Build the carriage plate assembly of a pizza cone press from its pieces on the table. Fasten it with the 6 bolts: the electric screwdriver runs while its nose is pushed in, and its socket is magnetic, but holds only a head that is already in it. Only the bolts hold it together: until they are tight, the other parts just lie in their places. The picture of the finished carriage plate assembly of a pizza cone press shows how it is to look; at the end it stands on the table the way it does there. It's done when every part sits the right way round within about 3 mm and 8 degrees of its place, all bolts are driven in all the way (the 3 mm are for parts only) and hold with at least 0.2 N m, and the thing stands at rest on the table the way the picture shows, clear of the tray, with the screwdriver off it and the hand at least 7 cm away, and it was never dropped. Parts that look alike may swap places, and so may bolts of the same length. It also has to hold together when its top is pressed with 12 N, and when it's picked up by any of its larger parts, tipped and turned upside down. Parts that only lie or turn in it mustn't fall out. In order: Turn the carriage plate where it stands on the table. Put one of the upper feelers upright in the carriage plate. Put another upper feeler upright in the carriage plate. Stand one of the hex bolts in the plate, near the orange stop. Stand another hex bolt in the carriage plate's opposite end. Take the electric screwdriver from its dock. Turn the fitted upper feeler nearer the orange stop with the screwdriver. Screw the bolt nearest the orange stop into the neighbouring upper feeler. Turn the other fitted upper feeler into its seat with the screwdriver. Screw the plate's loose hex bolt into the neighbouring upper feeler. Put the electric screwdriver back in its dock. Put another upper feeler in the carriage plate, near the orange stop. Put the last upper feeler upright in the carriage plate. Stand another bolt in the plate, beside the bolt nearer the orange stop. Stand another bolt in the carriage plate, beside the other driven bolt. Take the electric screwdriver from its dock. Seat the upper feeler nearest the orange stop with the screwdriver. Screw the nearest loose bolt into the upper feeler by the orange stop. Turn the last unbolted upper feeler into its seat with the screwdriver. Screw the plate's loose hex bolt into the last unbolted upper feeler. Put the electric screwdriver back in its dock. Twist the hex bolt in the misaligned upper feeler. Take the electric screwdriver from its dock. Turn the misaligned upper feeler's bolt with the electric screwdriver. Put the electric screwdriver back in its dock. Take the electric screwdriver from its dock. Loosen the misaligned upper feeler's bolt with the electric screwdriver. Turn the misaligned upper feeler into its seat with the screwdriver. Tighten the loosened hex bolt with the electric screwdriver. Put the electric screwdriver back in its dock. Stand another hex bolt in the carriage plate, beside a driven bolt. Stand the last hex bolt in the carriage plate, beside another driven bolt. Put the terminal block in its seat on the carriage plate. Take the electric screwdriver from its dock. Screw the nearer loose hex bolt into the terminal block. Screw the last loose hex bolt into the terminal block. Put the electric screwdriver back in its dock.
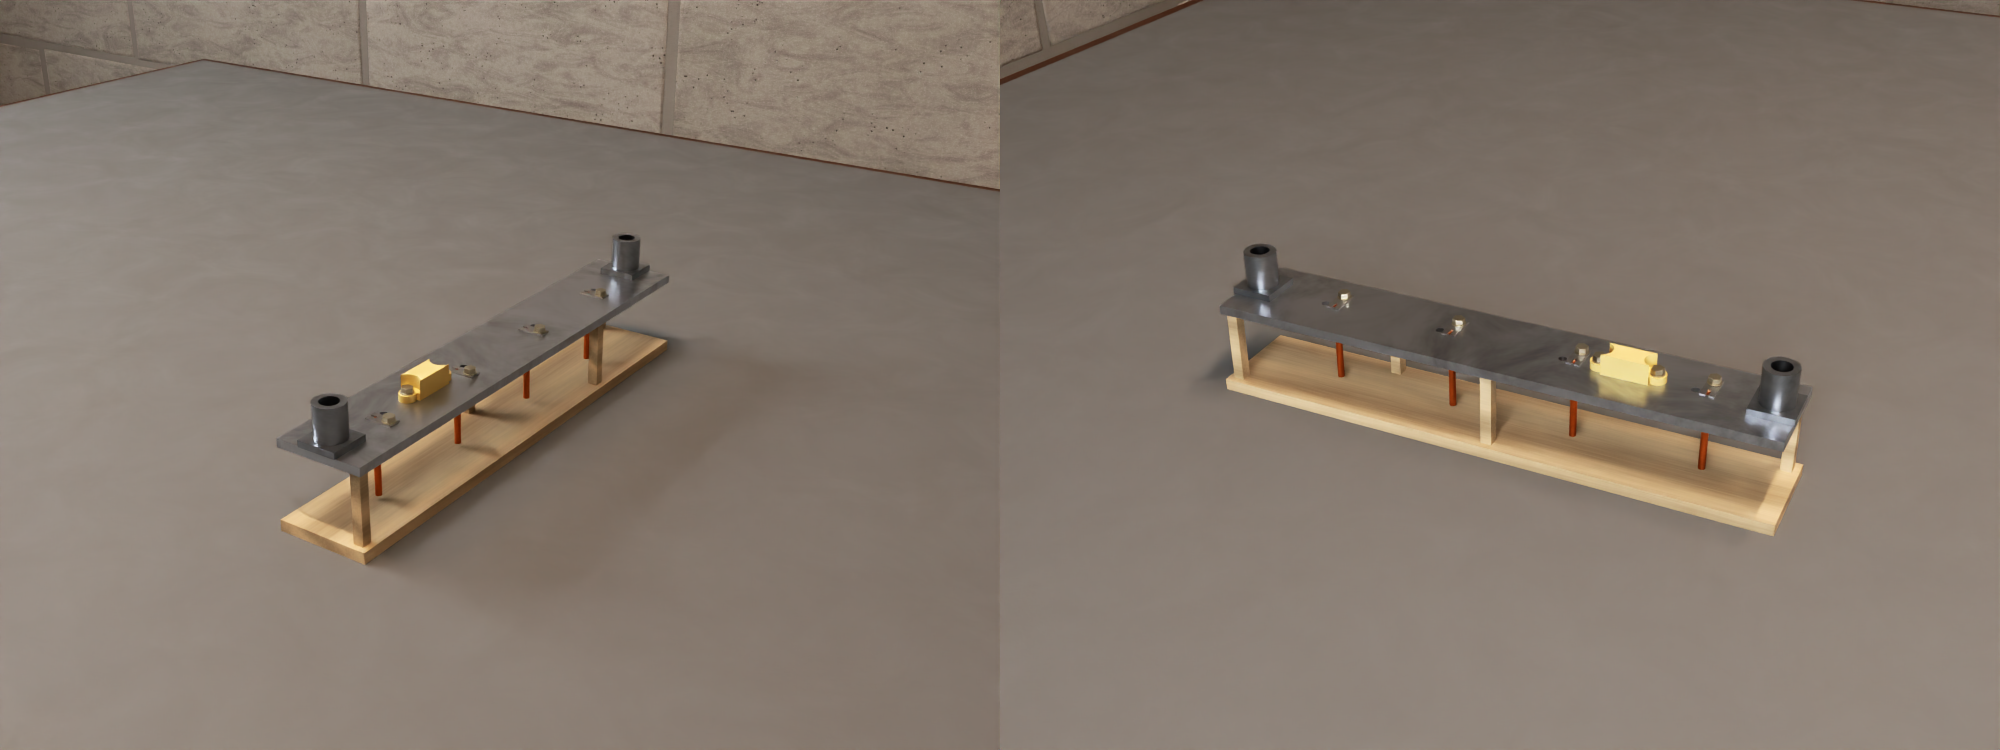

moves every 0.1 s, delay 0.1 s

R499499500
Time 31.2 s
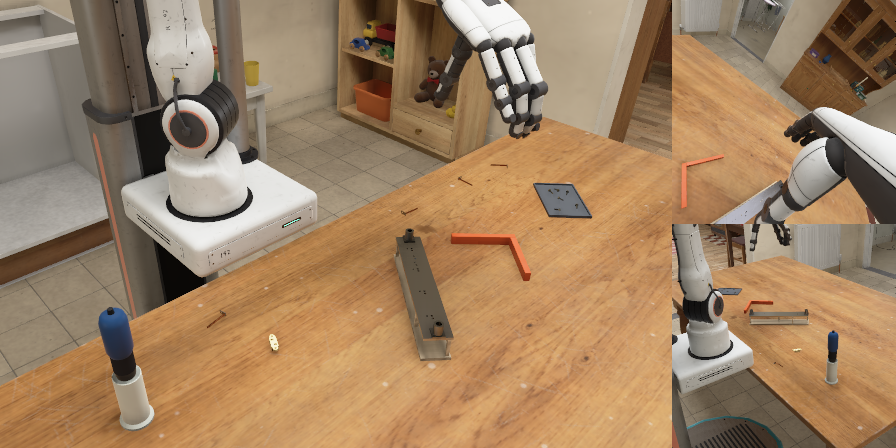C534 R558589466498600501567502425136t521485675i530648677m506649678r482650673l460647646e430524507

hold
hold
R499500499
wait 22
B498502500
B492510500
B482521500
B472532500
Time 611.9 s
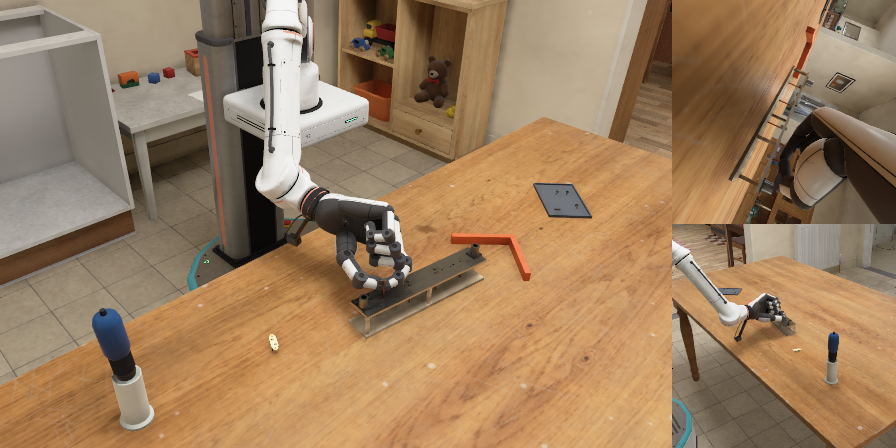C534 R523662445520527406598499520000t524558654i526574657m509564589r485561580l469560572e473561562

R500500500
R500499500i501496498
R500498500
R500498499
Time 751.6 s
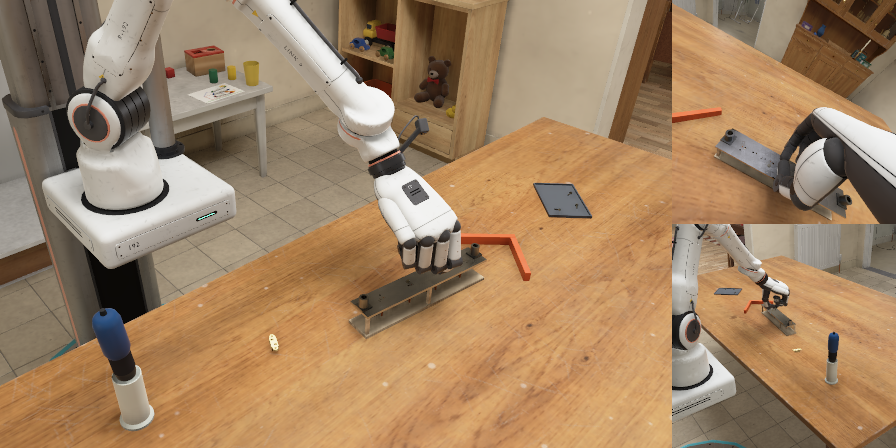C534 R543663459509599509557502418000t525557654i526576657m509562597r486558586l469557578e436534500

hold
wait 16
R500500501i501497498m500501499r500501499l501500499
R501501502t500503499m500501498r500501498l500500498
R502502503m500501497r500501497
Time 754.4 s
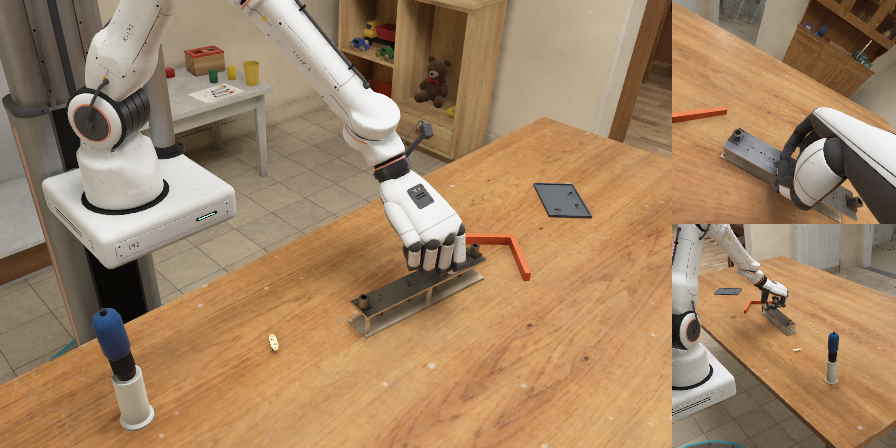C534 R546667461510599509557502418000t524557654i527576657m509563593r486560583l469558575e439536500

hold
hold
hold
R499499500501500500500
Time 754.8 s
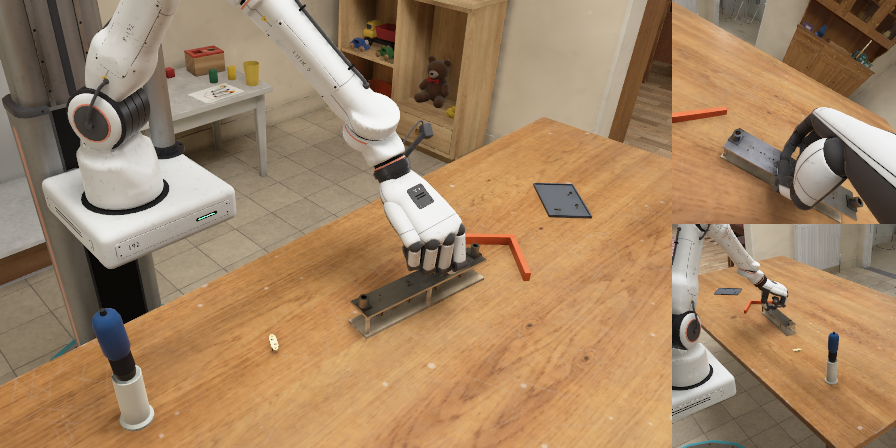C534 R546667461510599509557502418000t525557654i527576657m509563593r486560583l469558575e439536500

hold
R499500500
hold
hold
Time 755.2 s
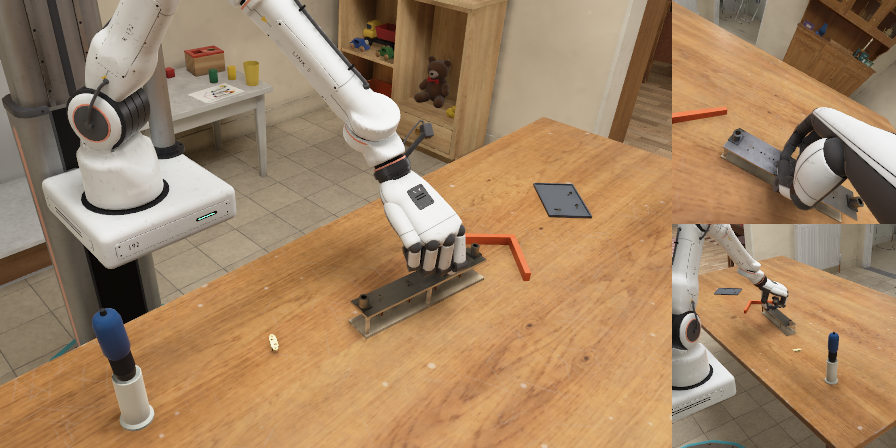C534 R546667461509599510557503418000t525557654i527576657m509563593r486560583l469558575e439536500

R498500501
hold
R498500501
hold
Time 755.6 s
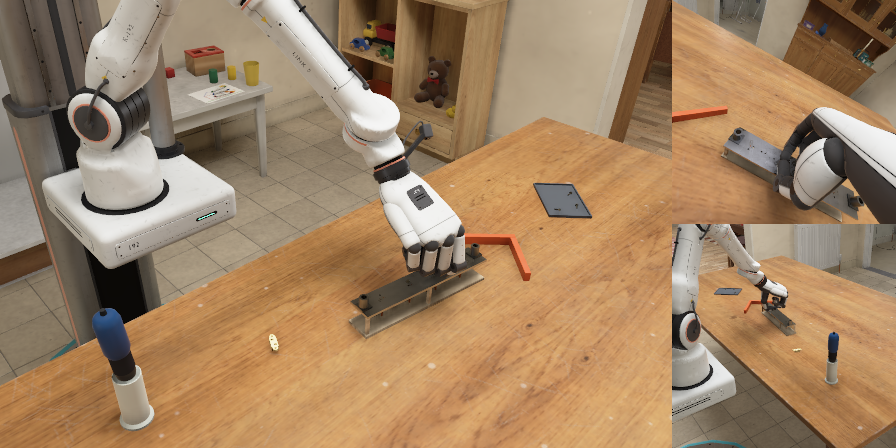C534 R545667462509599510557503418000t525557655i527576657m509563593r486560583l469558575e439536500

R499500500501500500500
R499500499504500502500
R500500497506500505500
R501499496508500506500
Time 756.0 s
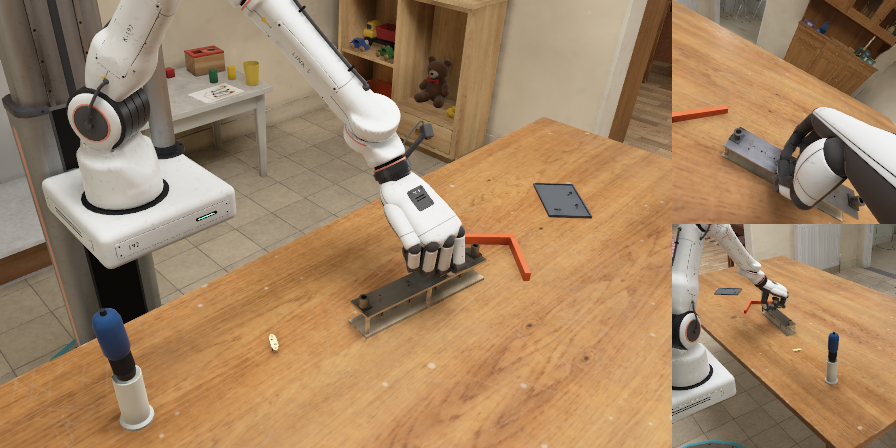C534 R545667462508599512557506418000t525557655i527576657m509563593r486560583l469558575e439536500

R502499496509500506500
R502500496509500506500
R502500496508500505500
R502500496508500505500
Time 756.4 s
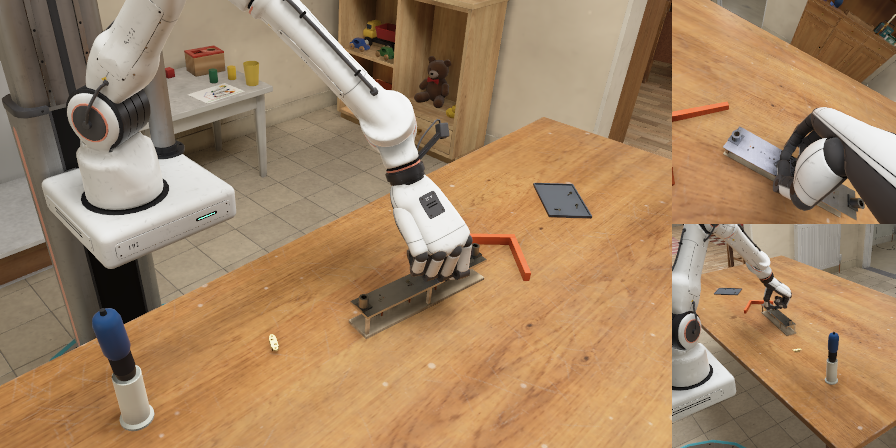C534 R546667461500597523555519419000t525557654i527576657m509562593r486560583l469558575e442539496

R502499497508500505500
R501499498505500503500
R500499499502500501500
R499498500
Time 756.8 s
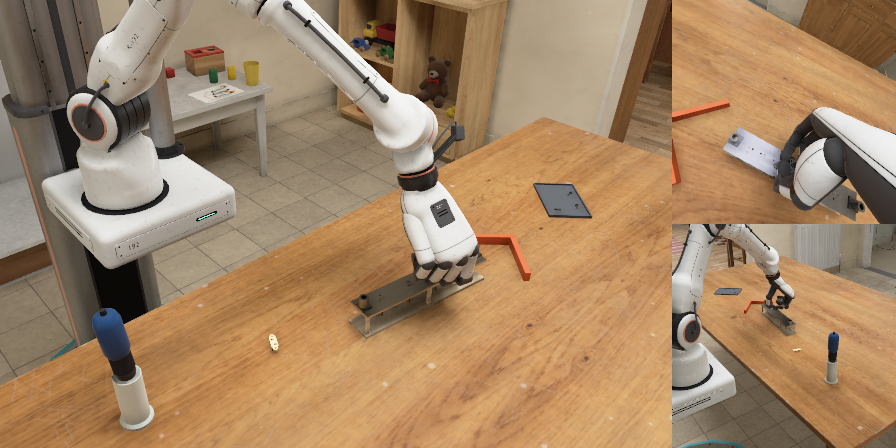C534 R546667461492593535553533422000t524557654i527576657m509562593r486560583l469558575e445542493

hold
R498499501
R498499502
hold
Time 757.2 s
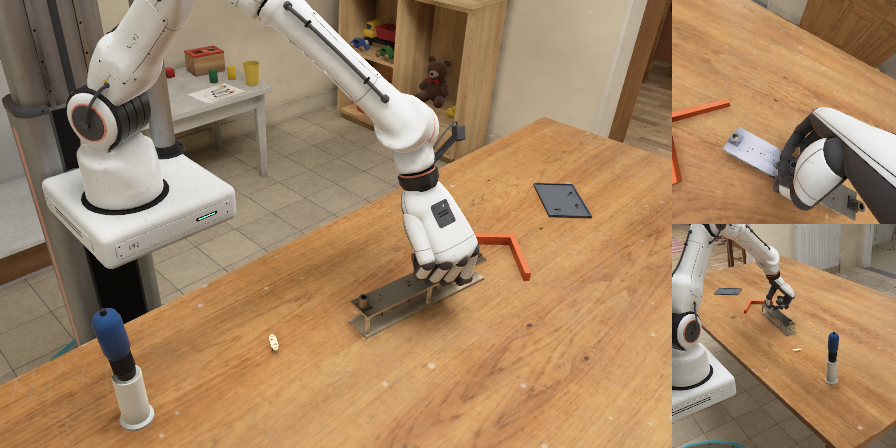C534 R546667461492593535553534422000t524557654i527576657m509562593r486560583l469558575e445542493

hold
R498500500
hold
hold
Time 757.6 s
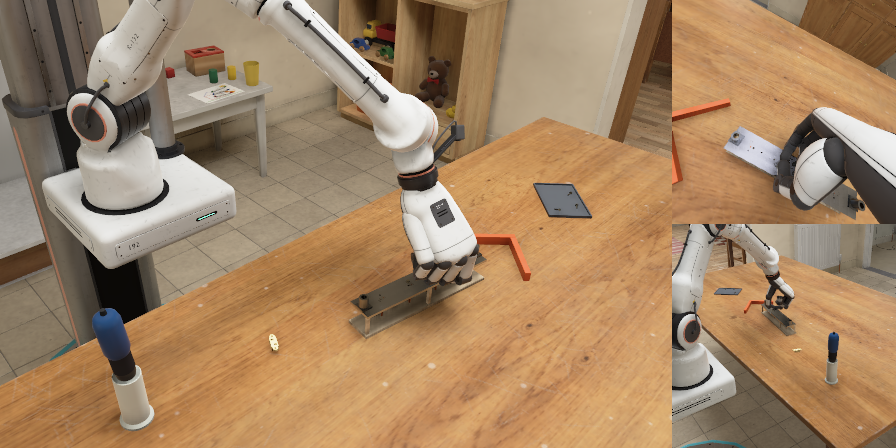C534 R546667461492593535553534422000t524557655i527576657m509562593r486560583l469558575e445542493

hold
hold
R499500500
hold
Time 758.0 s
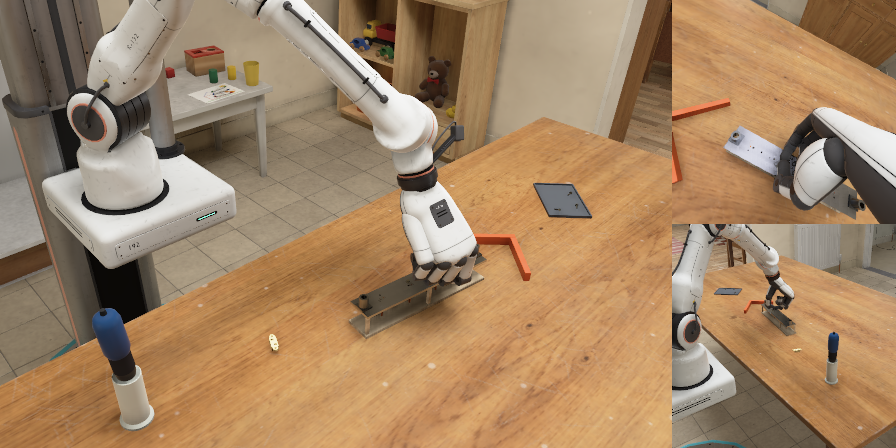C534 R546668461492593535553534422000t525557655i527576657m509562593r486560583l469558575e445542493

hold
hold
R499500500
hold
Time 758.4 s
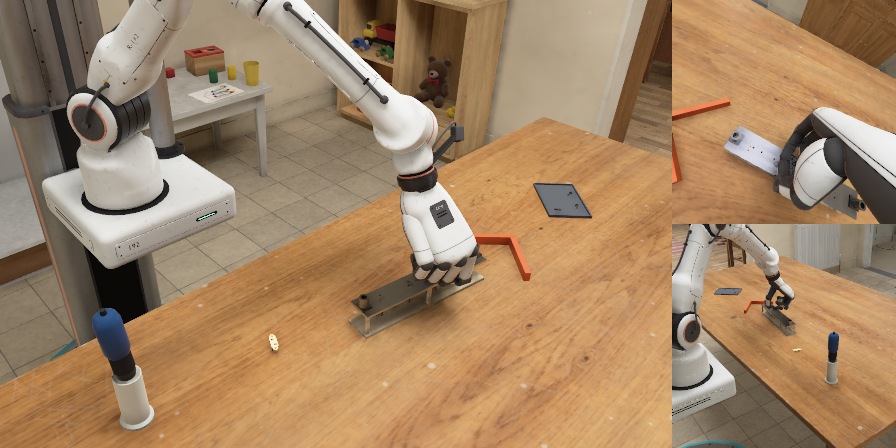C534 R546668461492593535553534422000t525557655i527576657m509562593r486560583l469558575e445542493

hold
hold
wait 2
Rt501501499i500499499
Rt500499500i500501500
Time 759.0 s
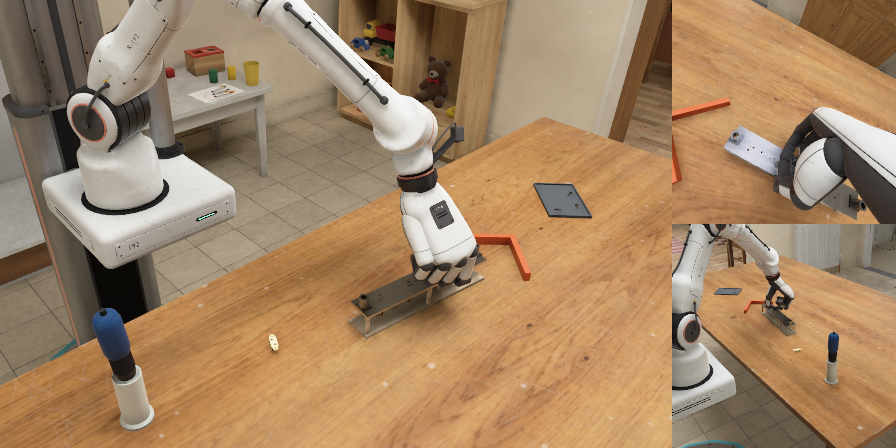C534 R546668461492593535553534422000t525557655i527576657m509562593r486560583l469558575e445542493

hold
Rt500498500i500502500
Rt500497500i500504500m500500501r500500501
Rt500496500i499505500m500499504r500498504l500499502
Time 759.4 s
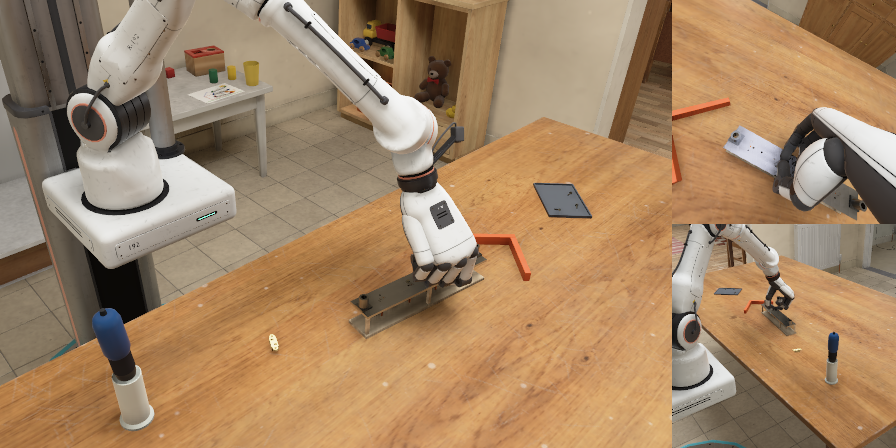C534 R546668461492593535553534422000t525555655i527578657m509562593r486560583l469558575e445542493

Ri499503500m500499508r500497505
Ri499502500r500497505l500499502
Rm500500503r500500503l500500502
Rm500500502r500501502l500500502
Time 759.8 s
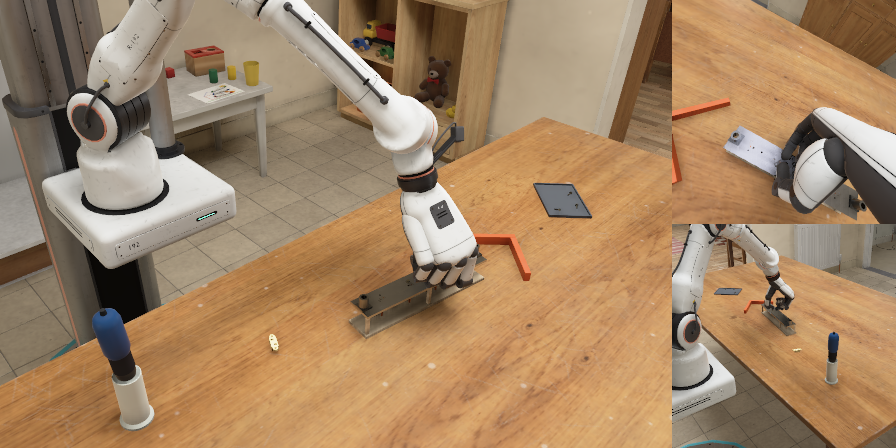C534 R546668461492593535553534422000t525552654i526581656m509561601r486557589l469557578e445542493

Rl501500502
Rr500500501l501500502
hold
Ri500501501l500499502
hold
R498497501
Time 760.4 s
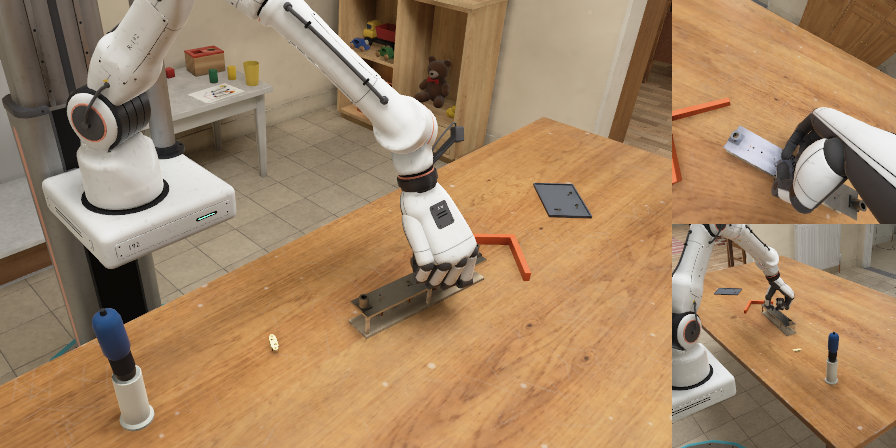C534 R546668461492593535553534422000t525551655i526582656m509561602r486558590l469557581e445542493

R498494501
R496491498r500500501
R492489494m499501502r500500502l501499502
R489491492t500499500i500500499r500500502l501500502
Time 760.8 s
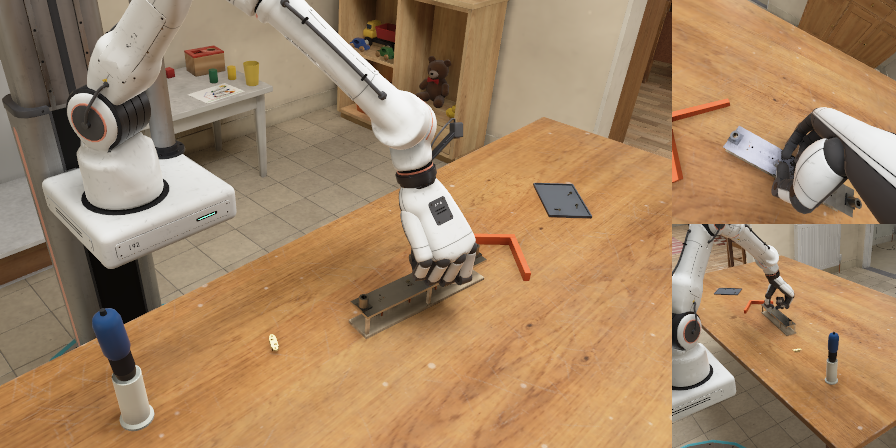C534 R545666461492593535553533422000t525551655i526582657m509561602r486557591l469556582e444541493

R489495493m500500503r500500502l501500502
R493497495m500500502l500500501
hold
hold
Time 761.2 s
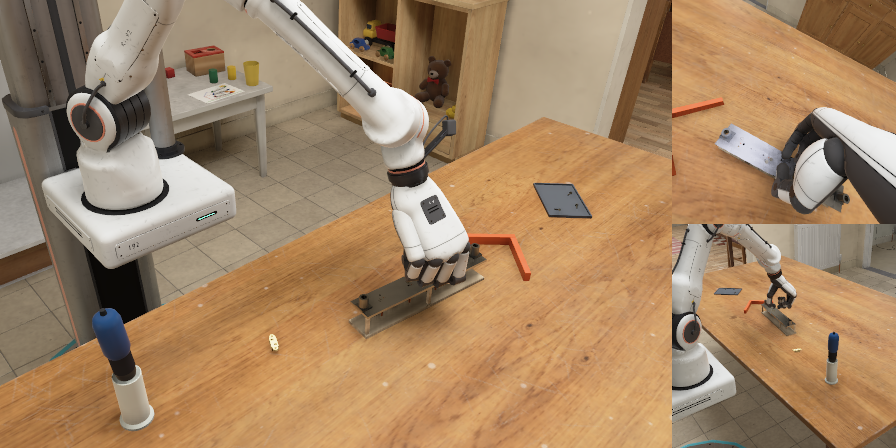C534 R542664458492593535553534422000t524551654i526583656m509561605r486557593l470556584e441539493

hold
hold
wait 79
R498494500
R498488499
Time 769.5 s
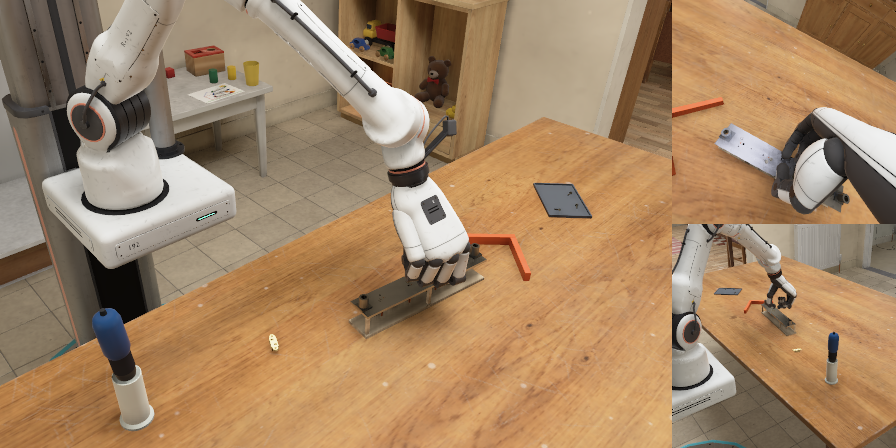C534 R542664458492593535553534422000t524551654i526583656m509562605r486557593l470556584e441539493

R499484499
R499485500
R499490500
R499495500
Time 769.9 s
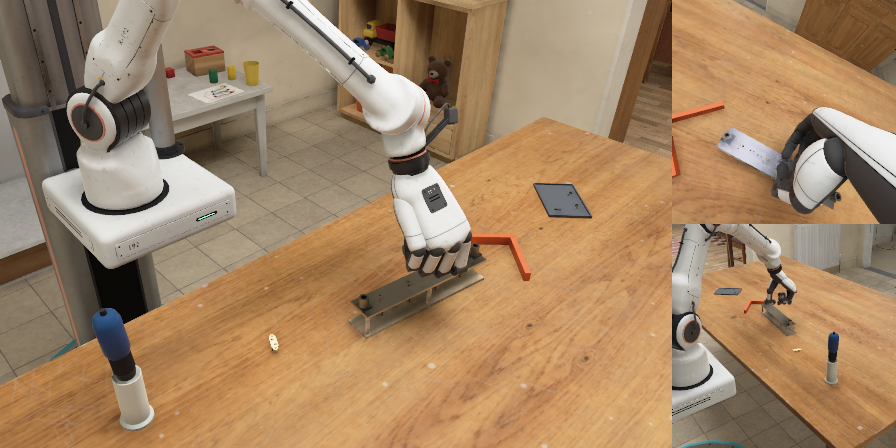C534 R542658458493593535553533422000t524551654i526583656m509562605r486557593l470556584e439537494

hold
hold
hold
B500502500
B500507500
